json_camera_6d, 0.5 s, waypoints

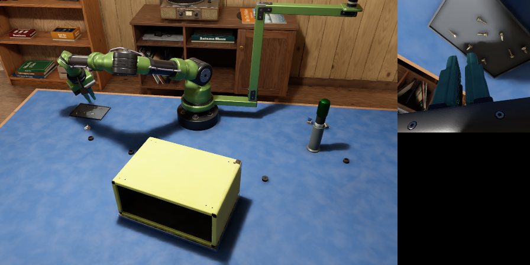R -454 -147 1426, 11 53 84, -78 57 -26, 11. Camera 814, -1 -79 -61
{"arm": {"position": [-0.454, -0.147, 1.426], "rotation": [0.615, 0.624, -0.482, -0.780, 0.571, -0.257], "gripper": 0.011}}

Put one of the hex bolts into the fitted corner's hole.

{"arm": {"position": [-0.456, -0.144, 1.445], "rotation": [-0.063, 0.843, -0.535, -0.996, -0.023, 0.082], "gripper": 0.011}}
